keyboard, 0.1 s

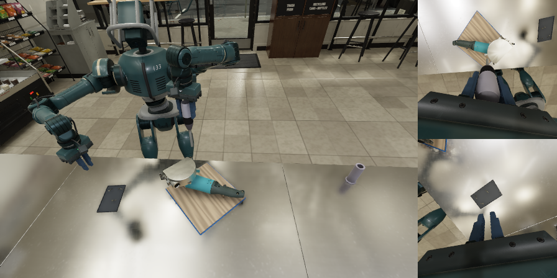R -531 597 536, 1 100 0, -34 0 -94, 14. L -103 420 616, 0 100 0, -92 0 39, 38. Base. Camera 1618, -4 67 74, 100 6 0

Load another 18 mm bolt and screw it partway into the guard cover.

L> x38 B 0 1 -0.2
